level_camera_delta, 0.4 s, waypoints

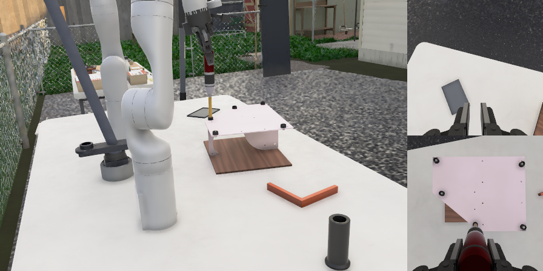R 5 173 1293, 19 98 3, 12 0 -99, 32. L 11 129 1749, 35 91 23, 56 0 -83, 14. Camera 510, -2 32 95, 100 6 0

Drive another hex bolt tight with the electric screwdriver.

R500505500501500499490 L501499500500500500500
